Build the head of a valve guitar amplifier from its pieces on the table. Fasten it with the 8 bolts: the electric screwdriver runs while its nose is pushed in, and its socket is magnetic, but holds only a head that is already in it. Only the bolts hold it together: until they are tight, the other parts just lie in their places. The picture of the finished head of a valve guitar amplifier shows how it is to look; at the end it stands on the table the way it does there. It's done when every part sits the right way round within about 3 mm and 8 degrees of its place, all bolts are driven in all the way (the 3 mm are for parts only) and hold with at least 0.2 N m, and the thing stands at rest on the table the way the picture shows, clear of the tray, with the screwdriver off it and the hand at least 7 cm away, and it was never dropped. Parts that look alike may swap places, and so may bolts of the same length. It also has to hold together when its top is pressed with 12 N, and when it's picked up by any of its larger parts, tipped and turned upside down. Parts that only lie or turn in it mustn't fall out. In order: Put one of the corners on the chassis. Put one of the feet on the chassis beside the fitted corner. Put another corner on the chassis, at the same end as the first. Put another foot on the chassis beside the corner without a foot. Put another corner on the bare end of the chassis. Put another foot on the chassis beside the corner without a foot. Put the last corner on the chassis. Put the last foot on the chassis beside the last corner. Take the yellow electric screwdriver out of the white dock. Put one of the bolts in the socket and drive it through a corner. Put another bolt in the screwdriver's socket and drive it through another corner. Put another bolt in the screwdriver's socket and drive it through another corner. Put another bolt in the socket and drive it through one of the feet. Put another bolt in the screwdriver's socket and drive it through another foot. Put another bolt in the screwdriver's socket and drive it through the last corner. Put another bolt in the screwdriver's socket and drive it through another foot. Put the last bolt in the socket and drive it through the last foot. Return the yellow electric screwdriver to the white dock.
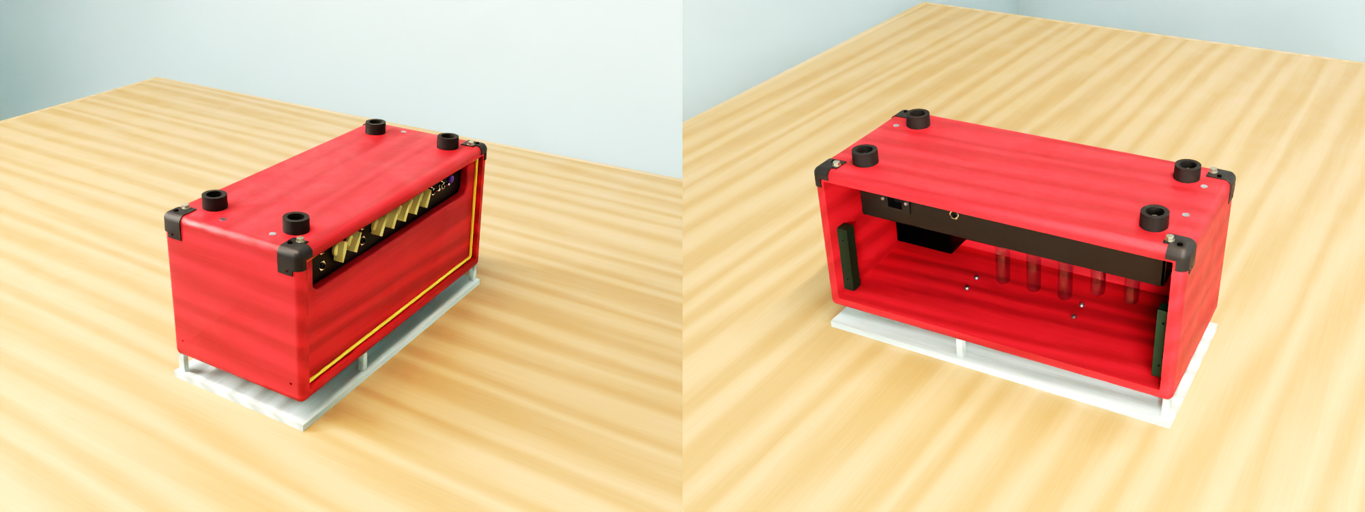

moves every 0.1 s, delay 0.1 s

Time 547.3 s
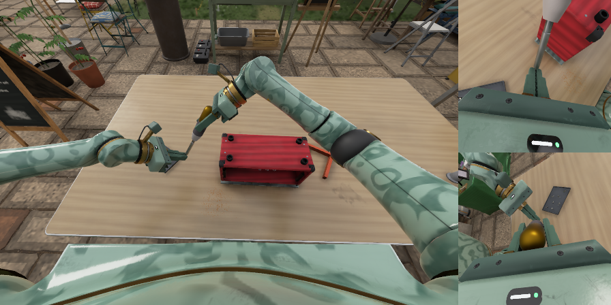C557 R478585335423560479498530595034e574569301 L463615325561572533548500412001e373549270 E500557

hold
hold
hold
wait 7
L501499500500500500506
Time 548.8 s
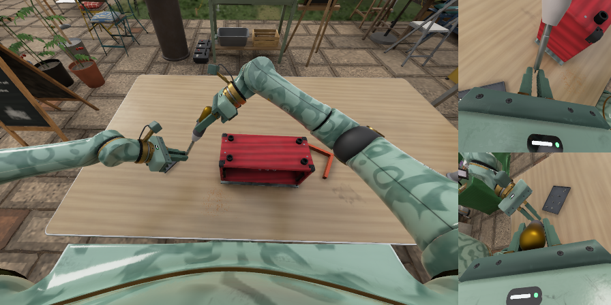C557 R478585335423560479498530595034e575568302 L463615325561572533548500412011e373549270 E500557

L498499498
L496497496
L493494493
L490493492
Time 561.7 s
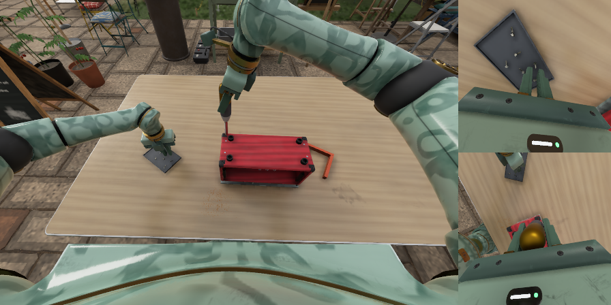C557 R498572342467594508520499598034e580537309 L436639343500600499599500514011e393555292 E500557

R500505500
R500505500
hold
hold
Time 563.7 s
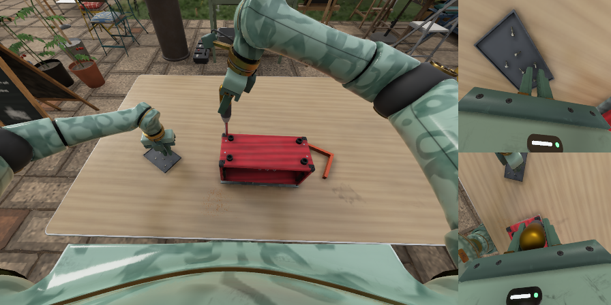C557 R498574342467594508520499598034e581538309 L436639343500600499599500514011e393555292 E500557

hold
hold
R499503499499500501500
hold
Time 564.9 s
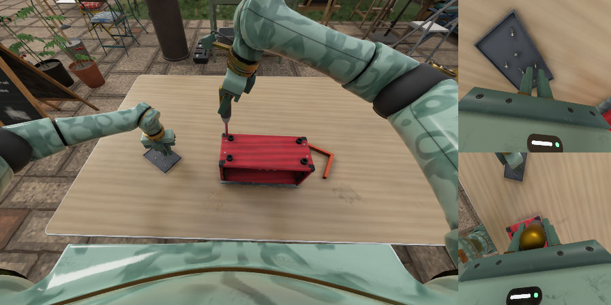C557 R498574342467594508520499598034e580538309 L436639343500600499599500514011e393555292 E500557

R500503499
hold
R499503500
hold
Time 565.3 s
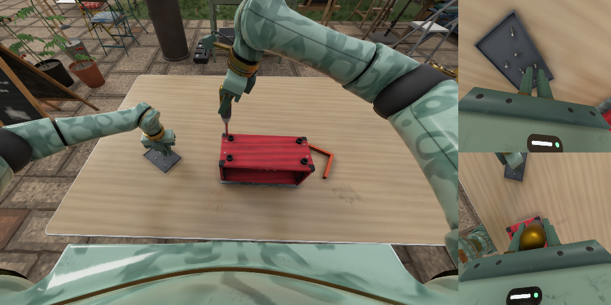C557 R498574342466594508520499598034e581538309 L436639343500600499599500514011e393555292 E500557

hold
R499503499
hold
R500503499
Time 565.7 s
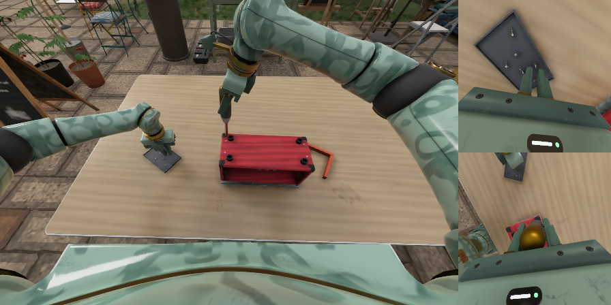C557 R498574342467594508520499598034e580538309 L436639343500600499599500514011e393555292 E500557

hold
hold
R499503499
hold
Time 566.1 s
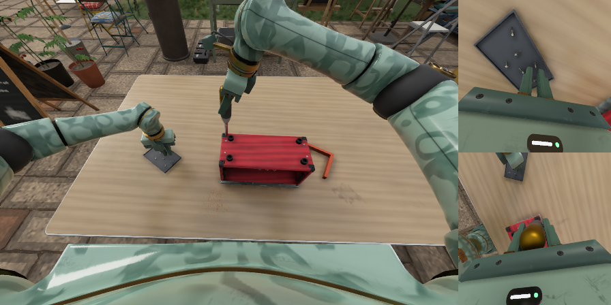C557 R498574342466594508519499598034e581538309 L436639343500600499599500514011e393555292 E500557

hold
hold
hold
hold
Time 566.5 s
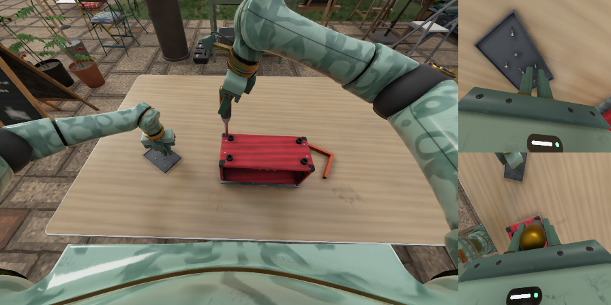C557 R498574342467594508520499598034e581538309 L436639343500600499599500514011e393555292 E500557

hold
hold
hold
R499500499
R499497499
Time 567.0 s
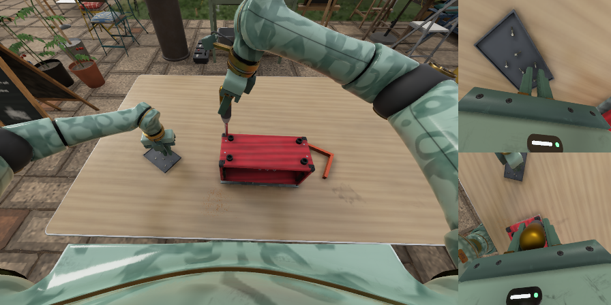C557 R498574342467594508520499598034e581538309 L436639343500600499599500514011e393555292 E500557

R499490499
R499484499
R500479499
R501483500
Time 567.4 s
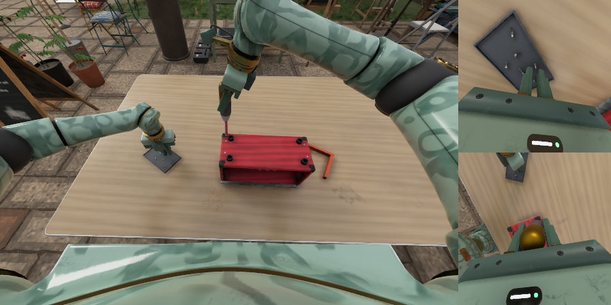C557 R497571342466594507520500598034e580536309 L436639343500600499599500514011e393555292 E500557

R500490500
hold
hold
hold
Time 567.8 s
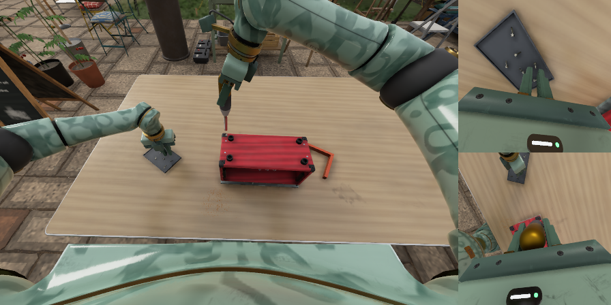C557 R497566342466594507520500598034e580533309 L436639343500600499599500514011e393555292 E500557

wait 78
L500500500
L500502500
L500504499500501500500
L500505499
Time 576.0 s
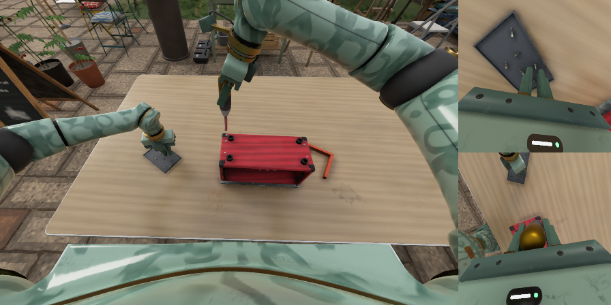C557 R497566342466594507520500598034e580533309 L436639343500600499599500514011e393556292 E500557

L500505499500501500500
L500504499
L501504500
L501503500
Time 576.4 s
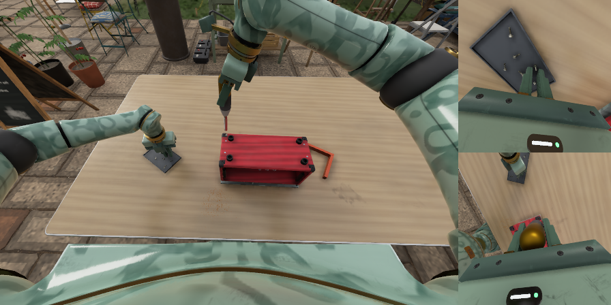C557 R497566342466594507520500598034e580533309 L436642343500600499599500512011e394557292 E500557

L500502499
L500501499
L500501499
L500501499
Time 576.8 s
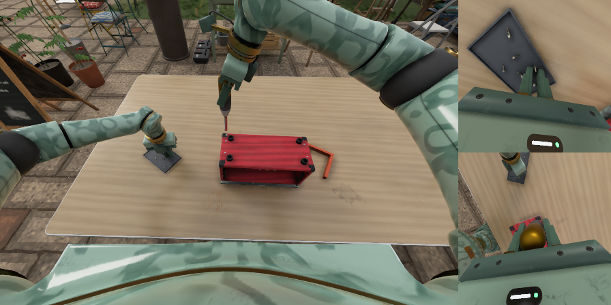C557 R497566342466594507520500598034e580533309 L437643343500600499599500512011e394558292 E500557

L500501500
L500501500
L500501499
L500499499
hold
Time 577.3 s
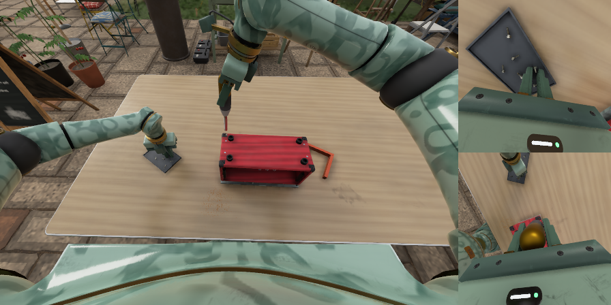C557 R497566342466594507520500598034e580533310 L436643343500600500599500512011e394558292 E500557

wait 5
L500500500
L500501500501500500497
L500501499501500500508
L500501499500500500497
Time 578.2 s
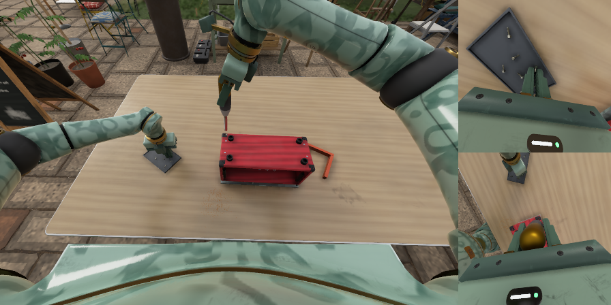C557 R497566342466594507520500598034e580533310 L436643343500600500599500512006e394558292 E500557

L500501499500500500497
L501501499500500500497
hold
hold
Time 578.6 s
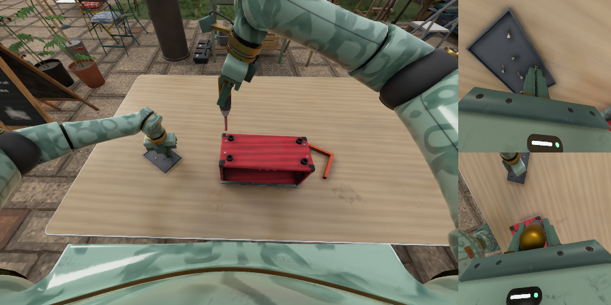C557 R497566342466594507520500598034e580533310 L436643343500600500599500512002e394558292 E500557

L500501499500500500508
hold
hold
hold
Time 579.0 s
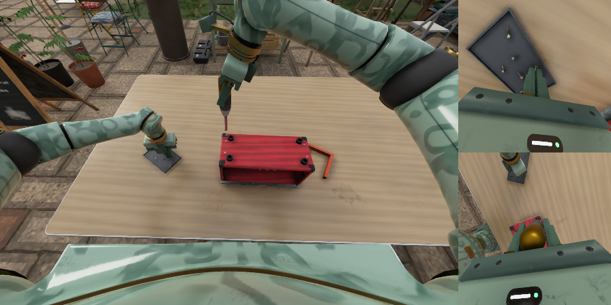C557 R497566342466594507520500598034e580533310 L436643343500600500599500512002e394558292 E500557

L500501499500500500508
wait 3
L500501499500500500490
hold
hold
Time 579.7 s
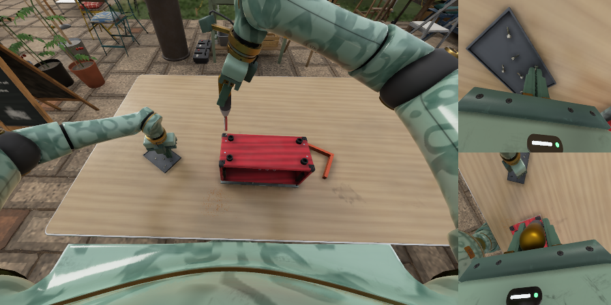C557 R497566342466594507520500598034e580533310 L436643343500600500599500512002e394558292 E500557

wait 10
L500499499
L501496499
R500497499 L502491498501503498500
R500494499 L505487496502507496500
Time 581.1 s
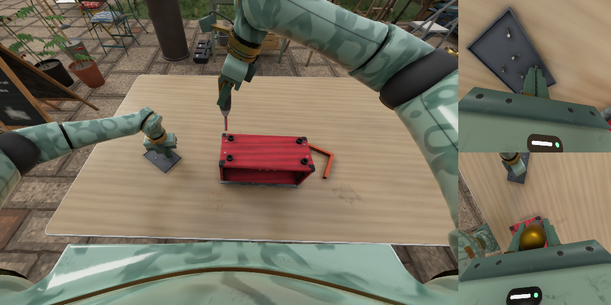C557 R497566342466594507520500598034e580533309 L437643343500600500599500512001e394558292 E500557

R499493498499503501500 L510483493505513493500
R497494498496509503500 L515480491508519490500
R494498498493516505500 L519479488510524488500
R491503498489523508500 L521478486513527486500
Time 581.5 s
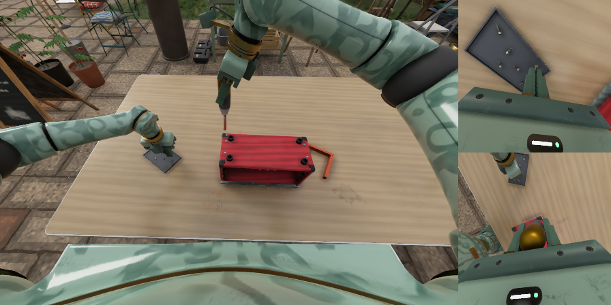C557 R497565342465593507526503597034e580532309 L441636340510599506599491493001e388555288 E500557

R489508497486529511500 L522478485516529486500
R487511497483533512500 L523477483518529487500
R486513497482534512500 L524478481520528488500
R486515497481533512500 L524479482522527489500
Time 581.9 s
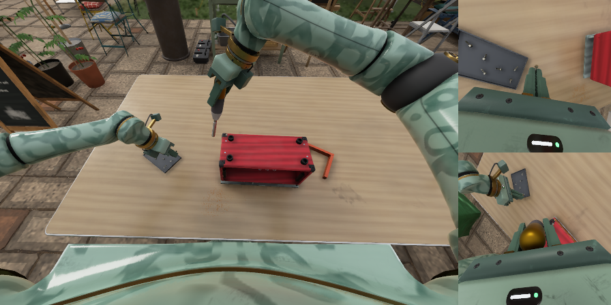C557 R492568341454588505560527576034e582535309 L450627334533592519584479450001e379553278 E500557

R486516497483529511500 L522480484523525491500
R487515496486522509500 L519480486522521492500
R488514495490515507500 L515483488518517494500
R489513495494508504500 L511488492512511496500
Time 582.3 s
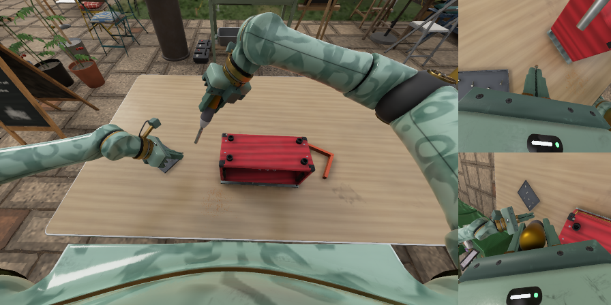C557 R486575340443582506578552536034e583541308 L459618327554578531558492419001e373552269 E500557

R492511495 L508493495507506498500
R495507497 L504498498503503499500
R498503498500501500500
hold
